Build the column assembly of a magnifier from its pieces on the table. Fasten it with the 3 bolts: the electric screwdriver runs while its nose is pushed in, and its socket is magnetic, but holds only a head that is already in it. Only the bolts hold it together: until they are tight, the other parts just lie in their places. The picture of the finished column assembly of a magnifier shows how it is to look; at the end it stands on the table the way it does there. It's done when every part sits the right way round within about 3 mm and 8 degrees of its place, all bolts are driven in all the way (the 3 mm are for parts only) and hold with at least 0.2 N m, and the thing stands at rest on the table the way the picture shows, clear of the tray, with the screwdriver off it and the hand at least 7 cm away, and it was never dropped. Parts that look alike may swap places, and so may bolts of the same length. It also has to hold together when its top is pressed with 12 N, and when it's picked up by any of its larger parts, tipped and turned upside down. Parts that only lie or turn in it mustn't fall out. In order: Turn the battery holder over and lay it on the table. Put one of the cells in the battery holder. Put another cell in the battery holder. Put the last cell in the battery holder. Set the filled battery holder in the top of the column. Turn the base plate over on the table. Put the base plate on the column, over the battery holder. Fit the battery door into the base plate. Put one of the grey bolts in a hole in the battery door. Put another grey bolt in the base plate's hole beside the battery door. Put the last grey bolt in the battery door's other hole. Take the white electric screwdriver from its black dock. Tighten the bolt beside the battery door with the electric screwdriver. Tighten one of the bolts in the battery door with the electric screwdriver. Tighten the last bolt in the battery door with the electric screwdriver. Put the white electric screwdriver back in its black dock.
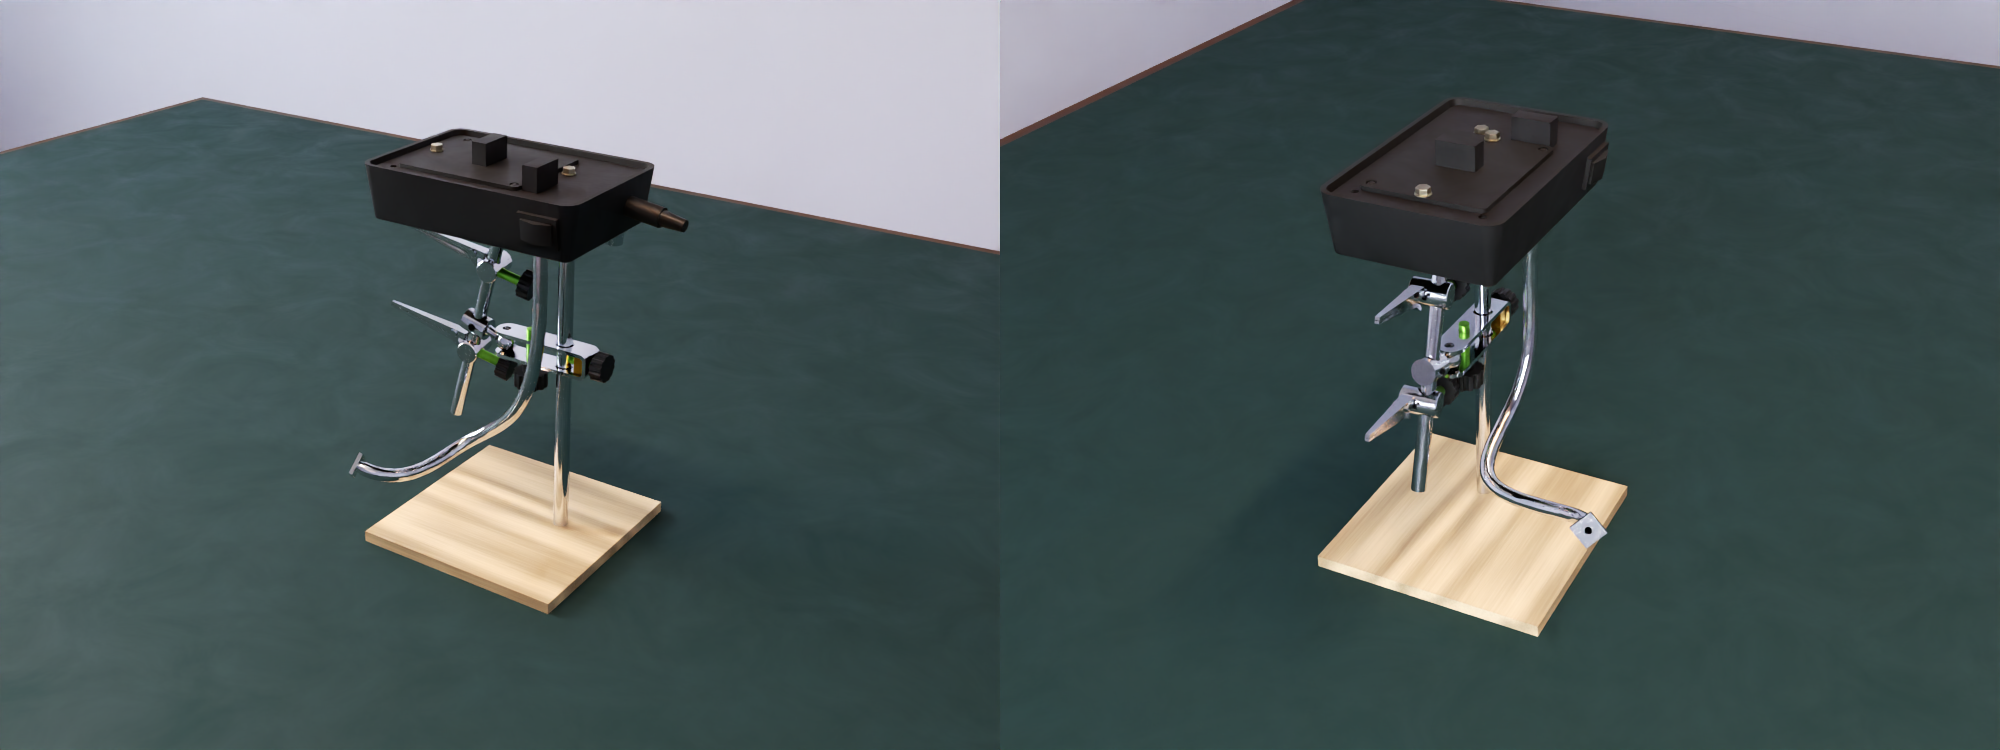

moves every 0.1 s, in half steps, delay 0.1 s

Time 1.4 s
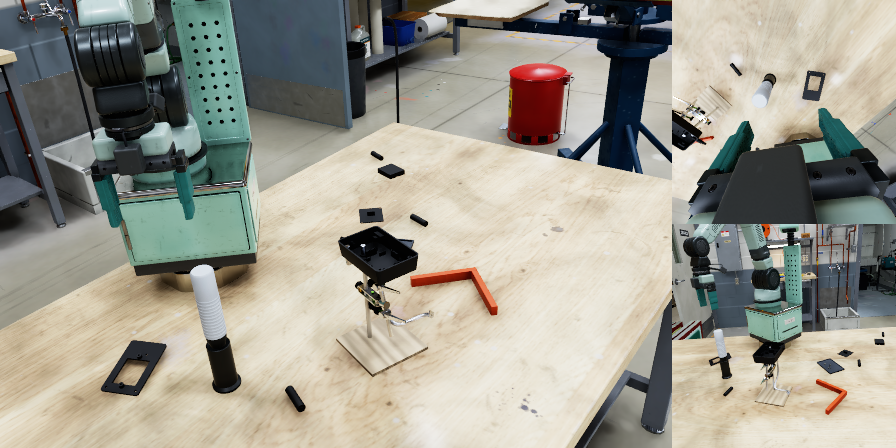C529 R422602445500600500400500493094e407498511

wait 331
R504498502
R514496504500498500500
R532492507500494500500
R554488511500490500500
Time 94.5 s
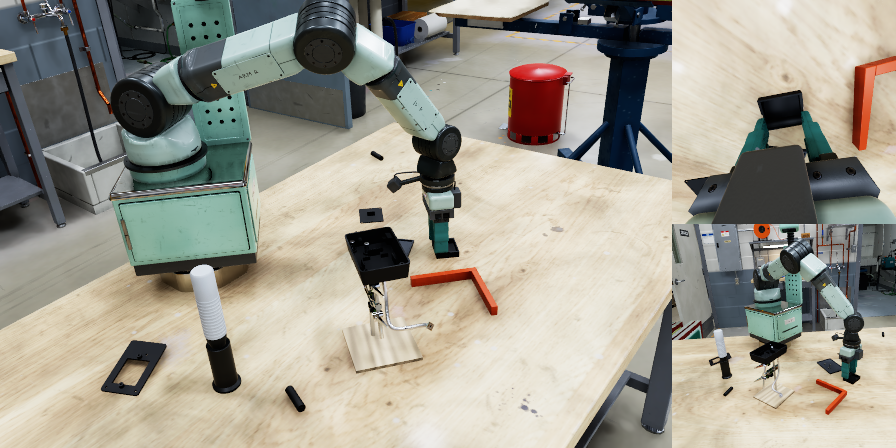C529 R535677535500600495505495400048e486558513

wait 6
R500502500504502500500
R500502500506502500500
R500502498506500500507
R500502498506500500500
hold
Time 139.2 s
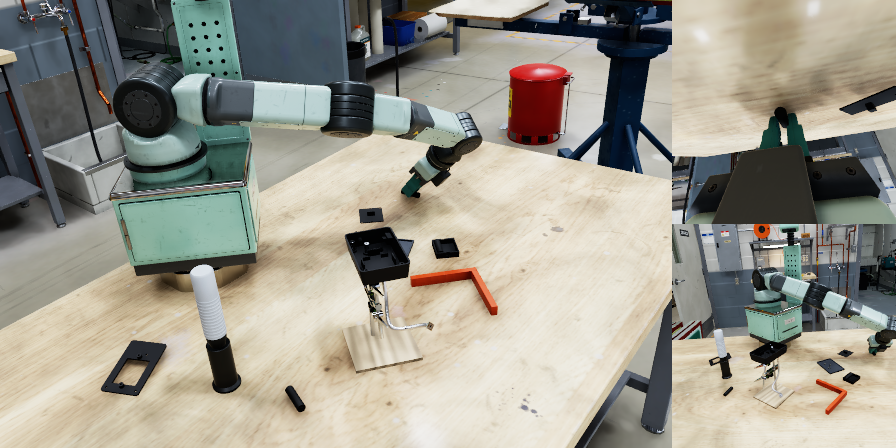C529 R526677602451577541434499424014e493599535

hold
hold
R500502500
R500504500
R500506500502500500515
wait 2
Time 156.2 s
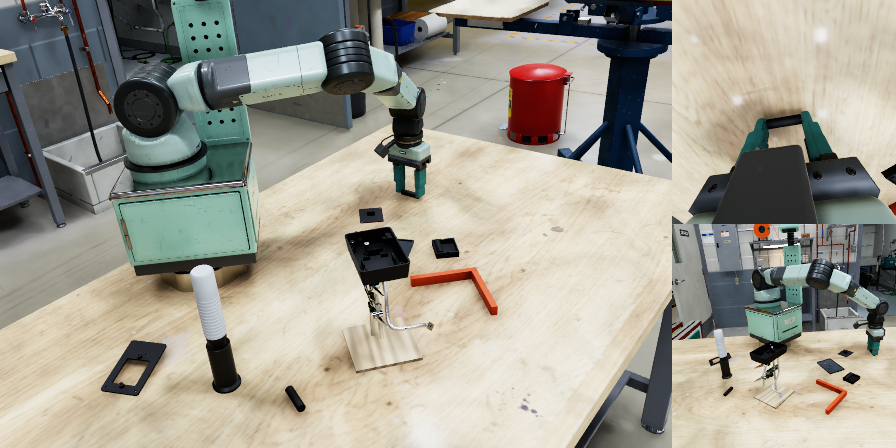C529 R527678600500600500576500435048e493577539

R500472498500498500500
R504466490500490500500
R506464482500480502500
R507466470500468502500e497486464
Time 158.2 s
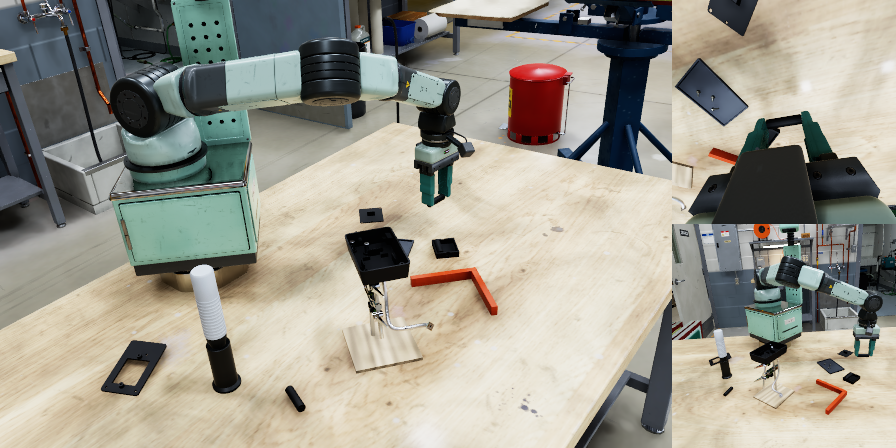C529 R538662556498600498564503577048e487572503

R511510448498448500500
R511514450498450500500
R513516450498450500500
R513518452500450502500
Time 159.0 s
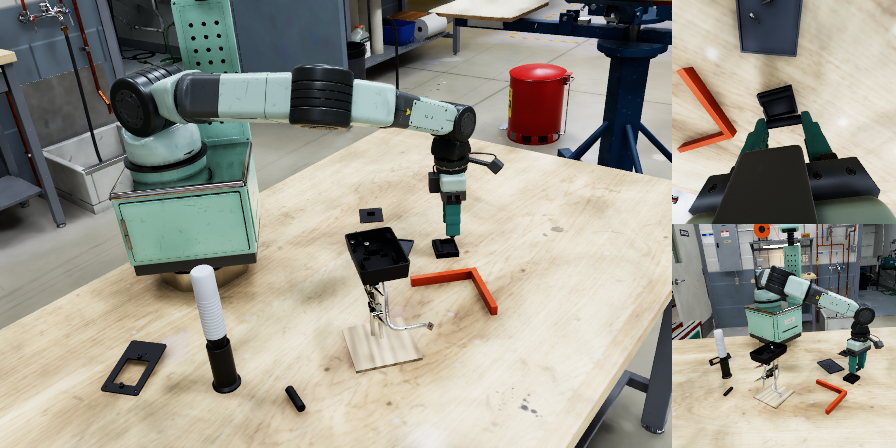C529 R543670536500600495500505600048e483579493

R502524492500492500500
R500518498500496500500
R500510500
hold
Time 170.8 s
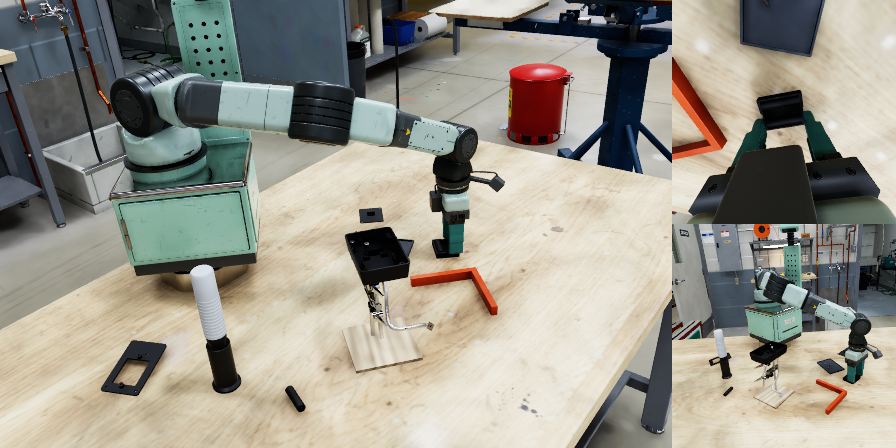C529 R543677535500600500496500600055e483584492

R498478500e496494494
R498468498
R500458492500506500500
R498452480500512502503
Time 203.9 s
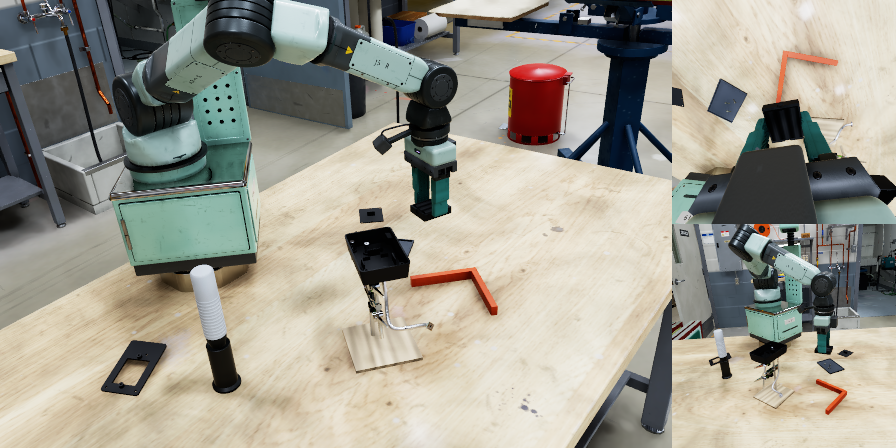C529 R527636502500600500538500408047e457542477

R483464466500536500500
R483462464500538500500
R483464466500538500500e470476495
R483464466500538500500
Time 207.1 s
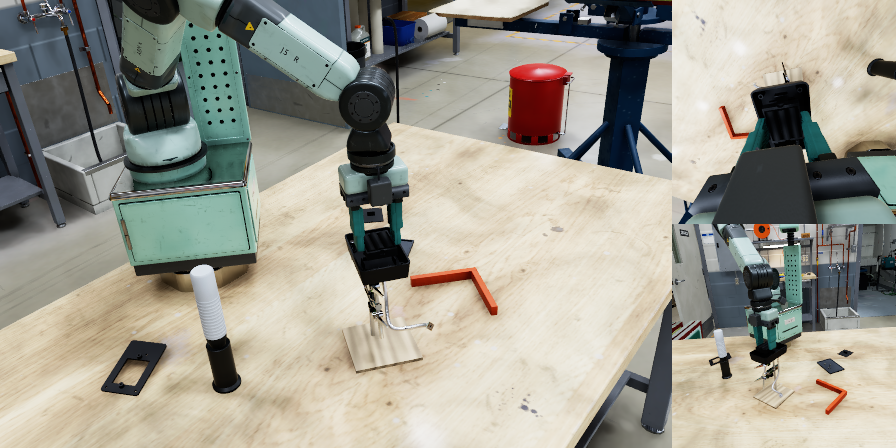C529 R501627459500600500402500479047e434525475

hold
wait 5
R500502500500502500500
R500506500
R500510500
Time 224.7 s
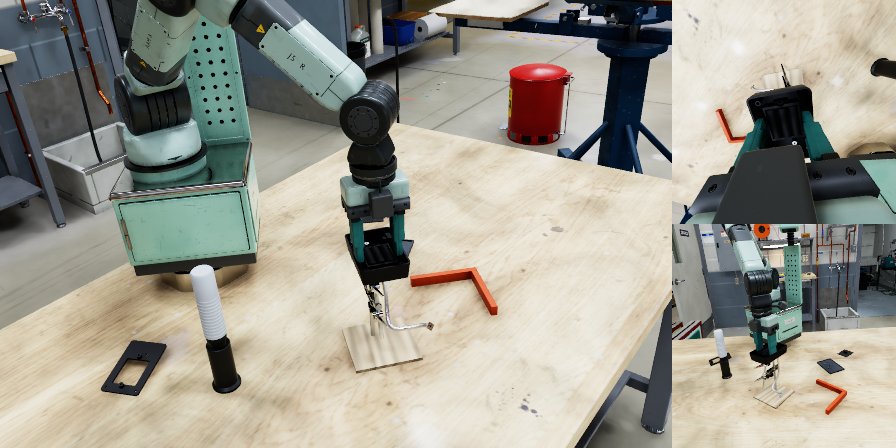C529 R501630458500600501402500480051e439523480

R484460492500502500506
R466462485500504500500
R448466475498506500508
R429474467498508500500
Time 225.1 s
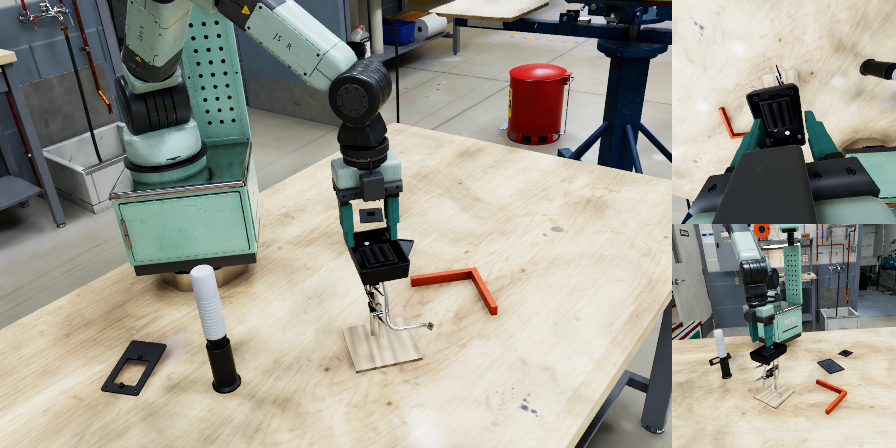C529 R496622455500600501402500482062e433517483

R413482464498510500507
R405490466498510500500
R405494472498510500507
R402494476498510500500
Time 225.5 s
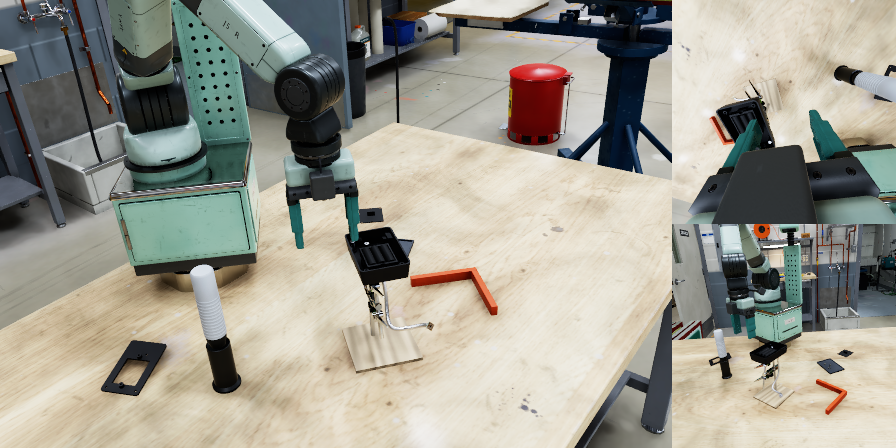C529 R477619448500600499401500489076e421511486

R400496482498512500508
R402496488498512500500e448478521
R402496494498510502506
R398496500498512502500
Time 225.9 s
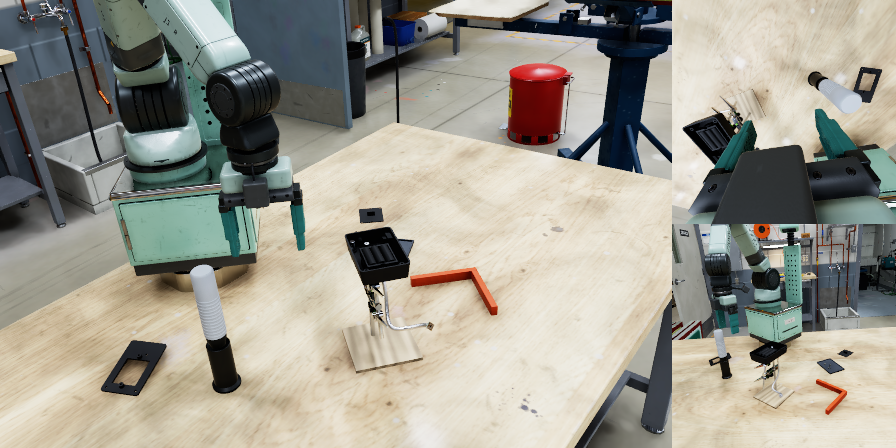C529 R456618444500600497400500497090e410506491

R400496506498512500500
R398494510498512500500
R400494516498512500500
R404500522498512502500
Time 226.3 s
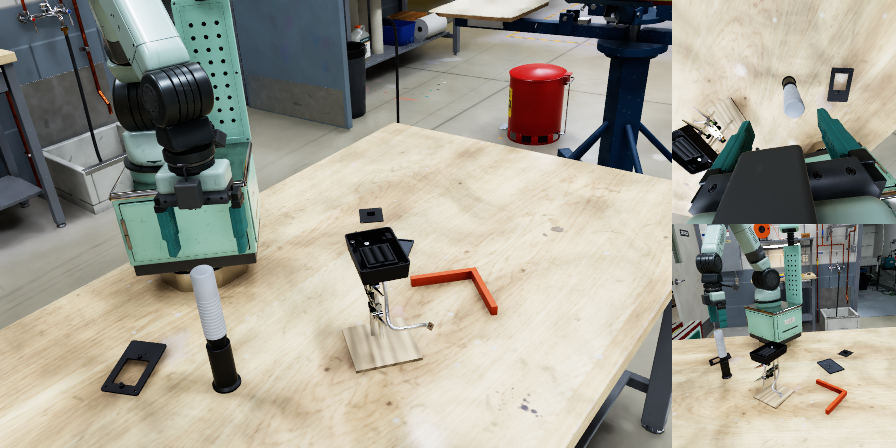C529 R434617446500600496400500506091e402501500

R406506526498512502500
R416522527498512500500
R428542527498510500500
R442564525498508502500
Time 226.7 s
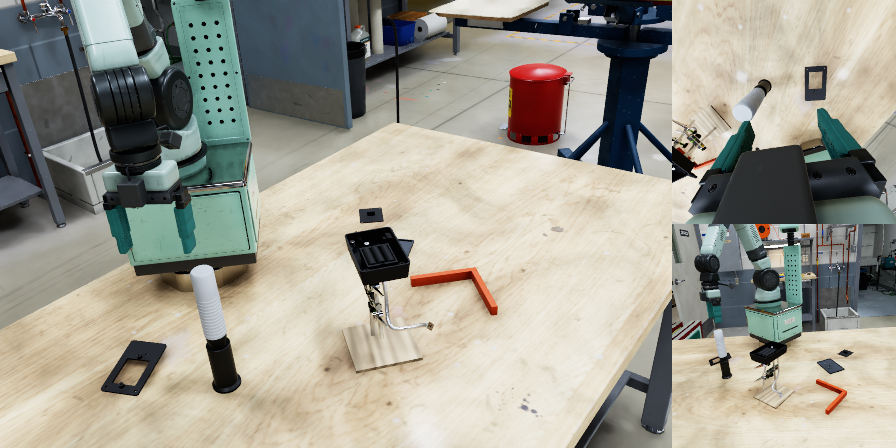C529 R415620451500600494401501515091e398500505

R454580523498506502500
R462588521498506500500
R466590521498506500500
R468594523500506500500
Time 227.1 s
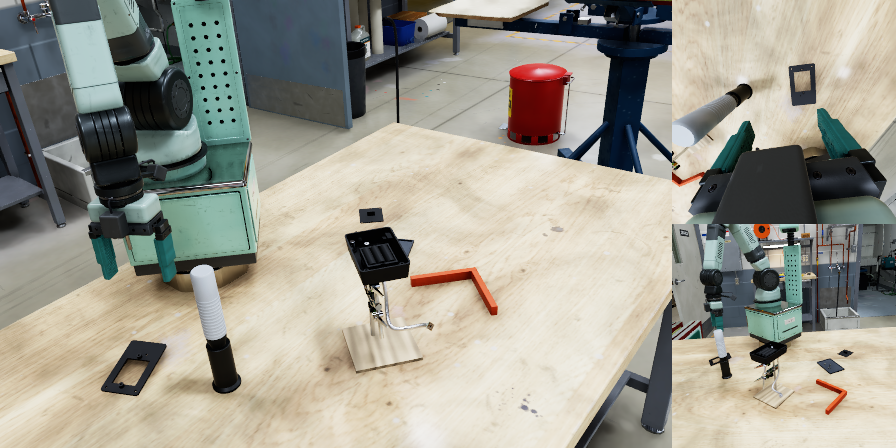C529 R405637456499600493402501520091e397506491

R468594523500506502500
R468592523498506502500
R472584522
R476576518498504500500
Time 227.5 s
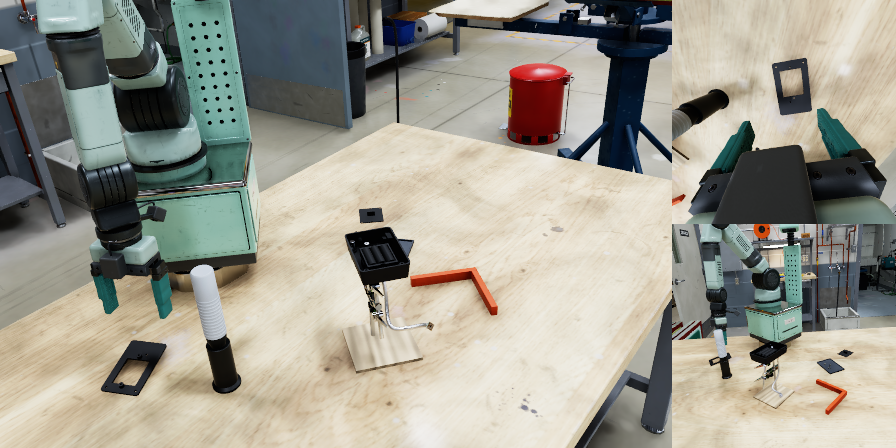C529 R398658461498600492403500524091e407520471

R482566512
R490550506e527558458
R498534502
R500522500
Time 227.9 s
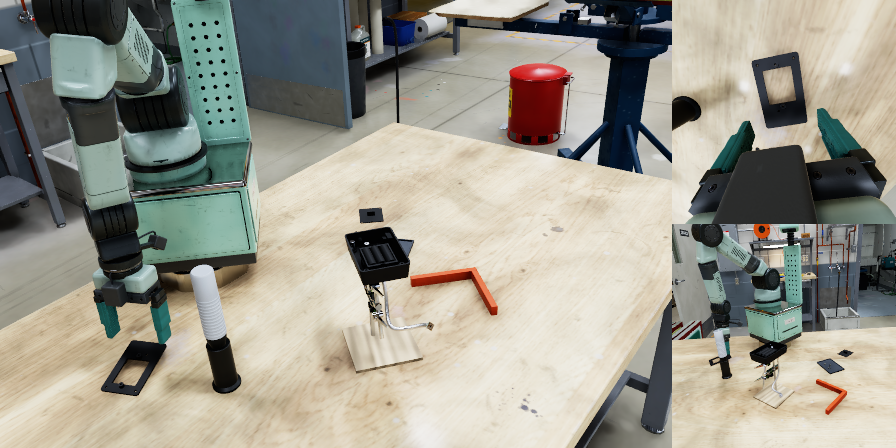C529 R395671464498600492403500525091e412533461

R500512500
R500506500
hold
hold
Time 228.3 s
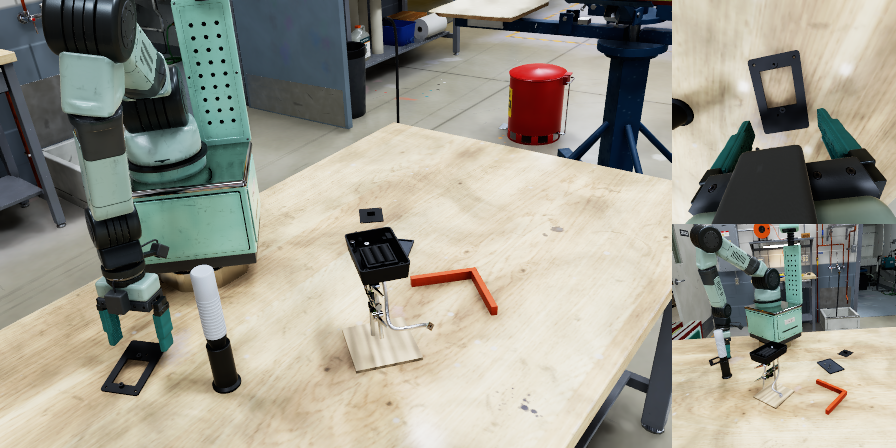C529 R395673464498600492403500525091e413535460

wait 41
R500504500
R500510502
R500516502
R500520500
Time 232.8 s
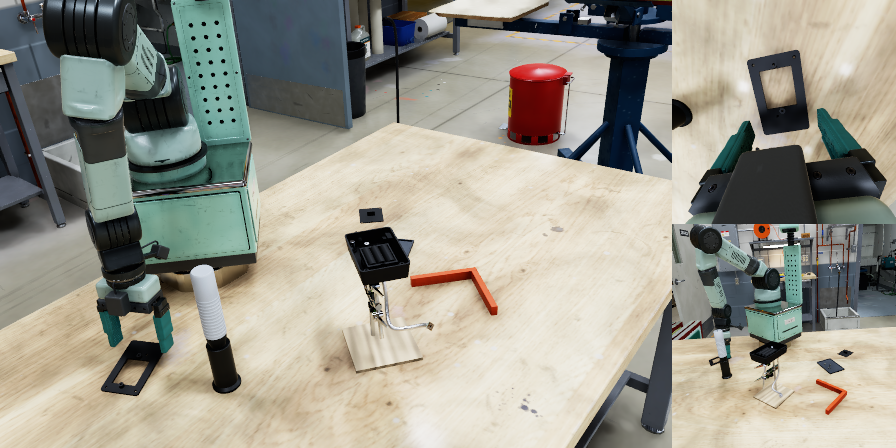C529 R395675464498600492403500525091e414538458

R500520500
R500518500
R500514500
R500508500
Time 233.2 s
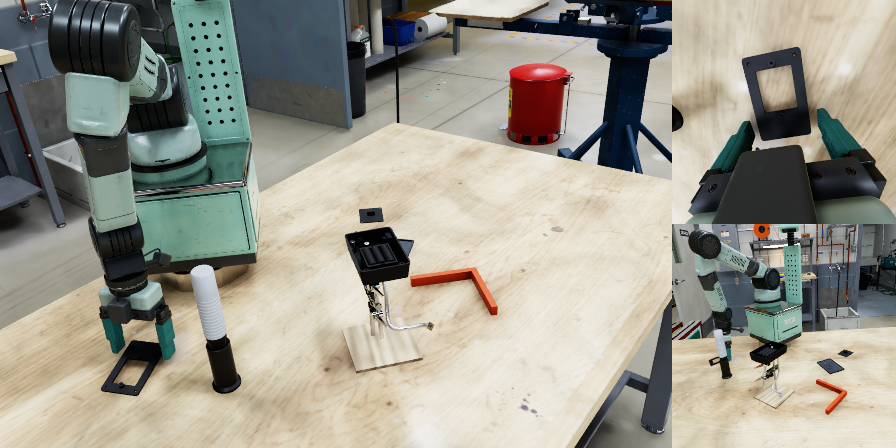C529 R395679464498600492403500525091e415542456

hold
hold
R500500500500502502492
hold
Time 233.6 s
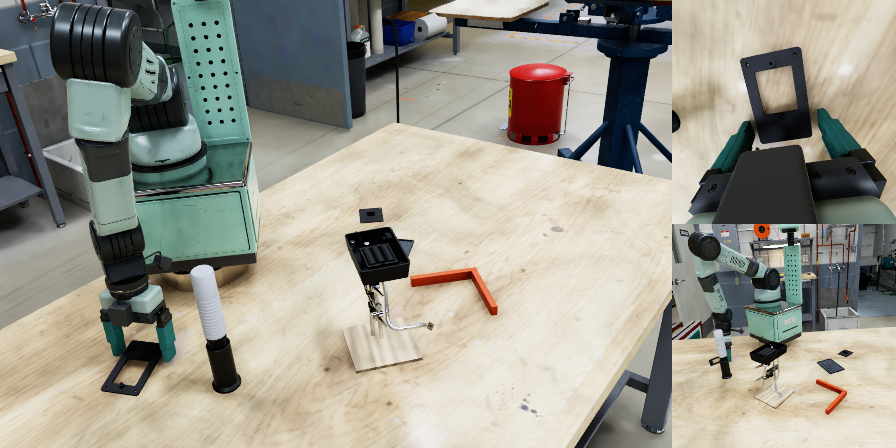C529 R395679464498600492403500526091e415543456

R500500500500500500500
hold
R502500500500500500492
hold
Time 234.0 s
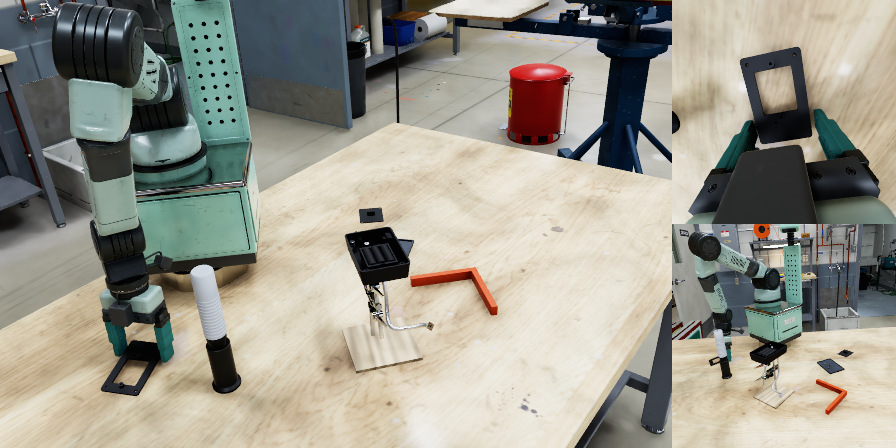C529 R395679464497600491403500526075e415543456

R500500500500500500492
hold
R500500500500500500492
R500500500
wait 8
R500498500
R500496500
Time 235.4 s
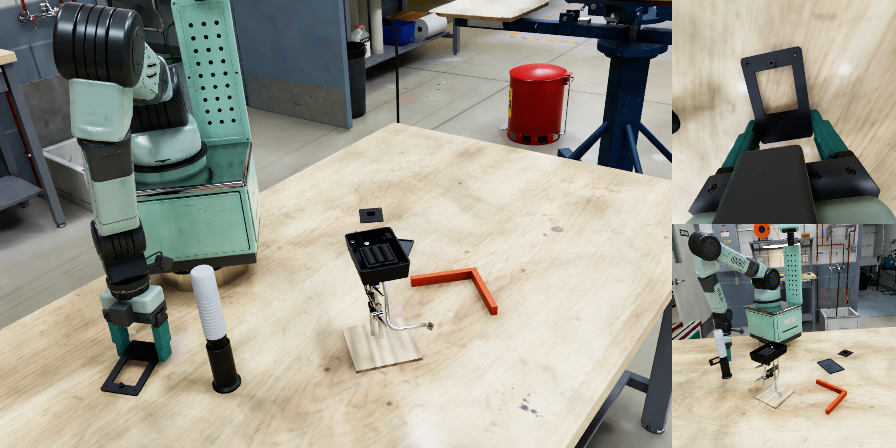C529 R395679464497600492403500526072e415542456

R500490500
R500484500502504498500
R500480500508510496500
R500476500516516494500
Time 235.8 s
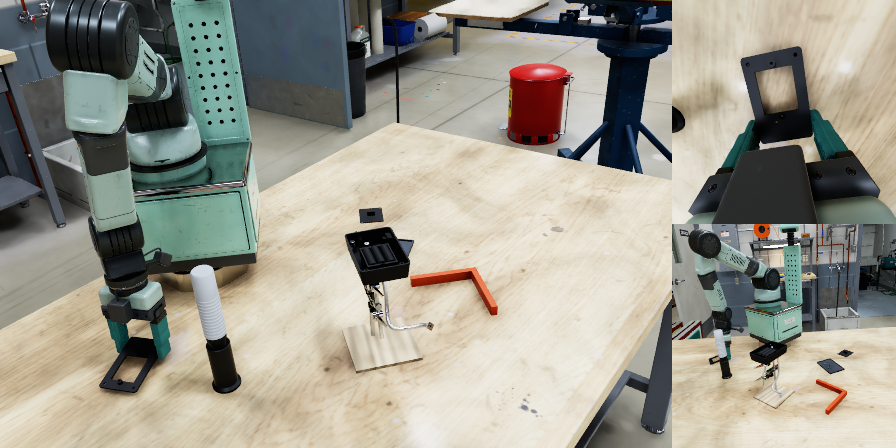C529 R395677464499600494404500529072e411538458

R502474500522522492500
R500474500526528490500
R500474500528530486500
R500474498528532484500
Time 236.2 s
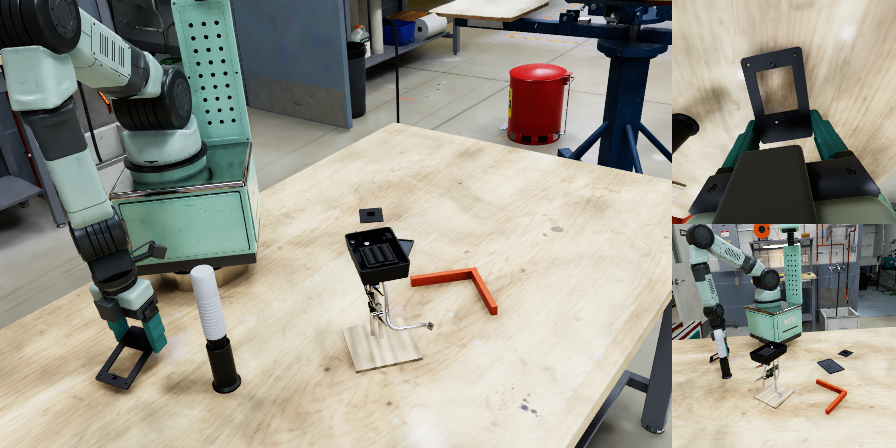C529 R396671464507599513412500547072e384532464

R502476498528532482500
R506476498528532480500
R506476498526532478500
R506478496524532476500
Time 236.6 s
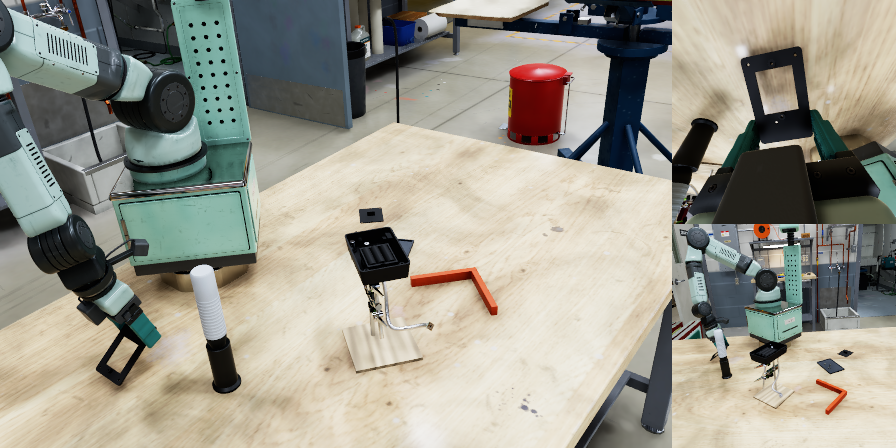C529 R396666464526592528426500567072e360537471

R508478496522532476500
R508480496522532474500
R508482494520532474500
R508482494518532472500
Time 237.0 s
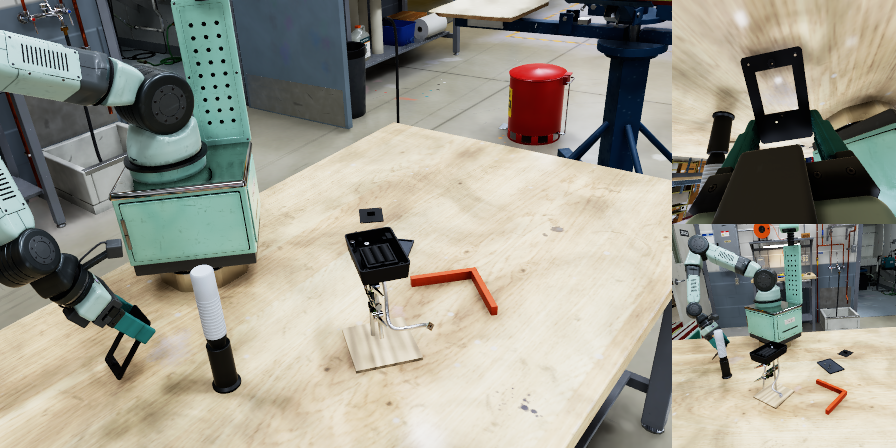C529 R398662463550580533444500583072e345544477

R510482492515534470500
R510484492515534470500
R510486490513532470500e441556543
R512488488509532468500
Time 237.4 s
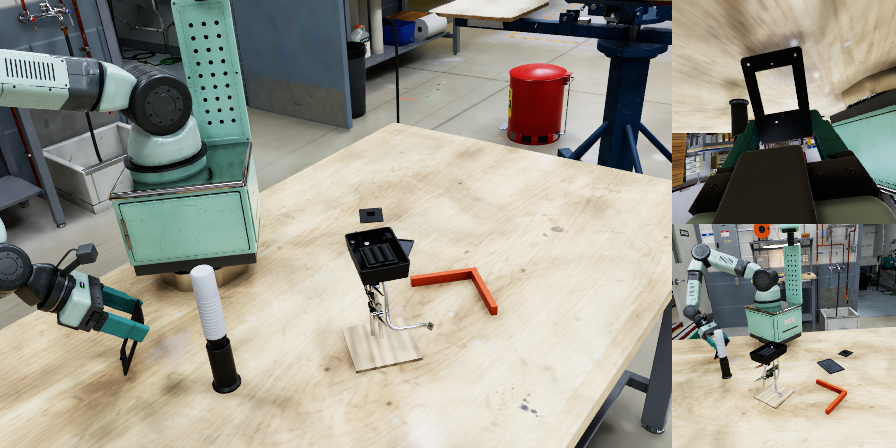C529 R400658461573563526466500594072e332555485

R512490488507532468500
R512490488507532468500
R512490486505532468500
R512492484503534466500
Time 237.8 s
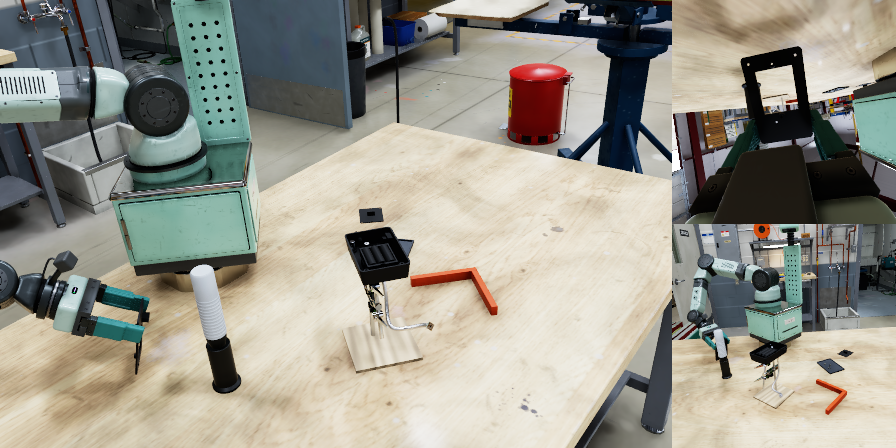C529 R403656458590542509490500599072e321568496

R514496482501534466500
R514500482499532468500
R512504482497530468500
R510506484496528472500
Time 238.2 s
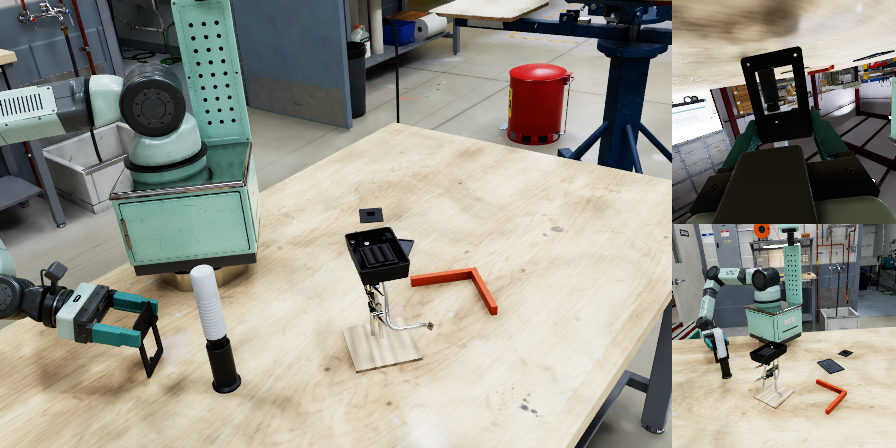C529 R406656454597518486514500599072e314588509

R508506488496522478500
R506504492498514486500
R502502496498508492500
R500500498
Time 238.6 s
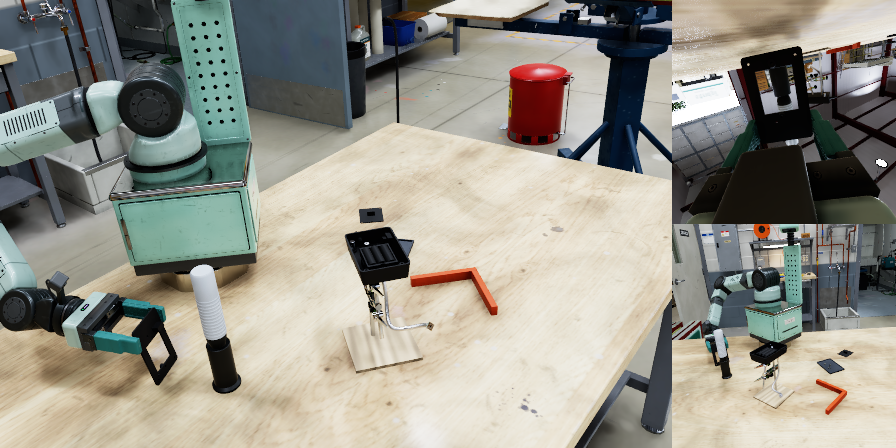C529 R407657452596506474526500597072e313600516

hold
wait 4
R498500502
R490502502
R478502504e498500512
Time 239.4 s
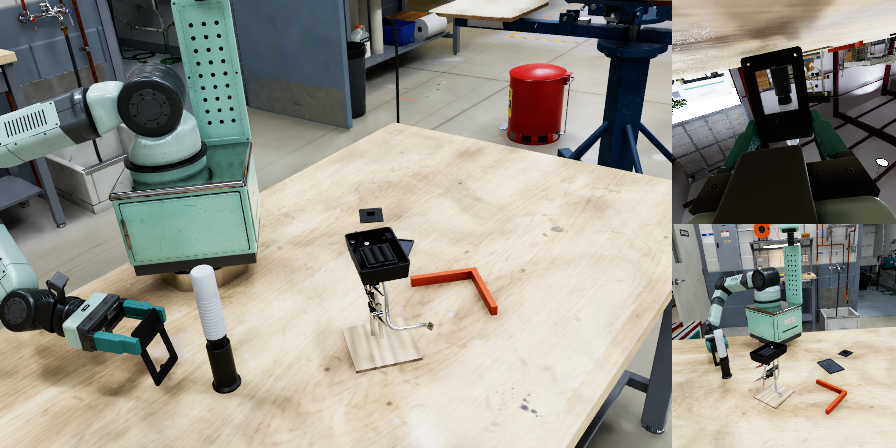C529 R407657452596506474526500597072e313599516

R468504509
R460506511
R456508511
R454508511502500502500
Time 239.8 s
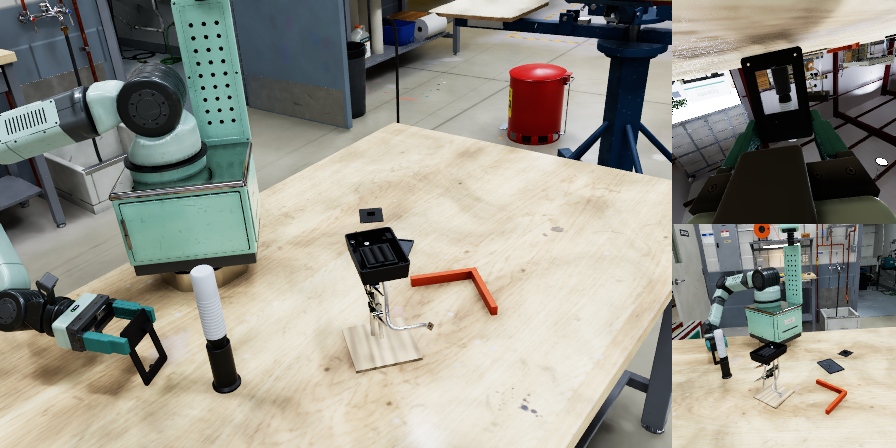C529 R399658454596506474526500596072e312598520

R456506513502500504500
R458510513504500512500
R460514511506500522500
R464516509509500530500
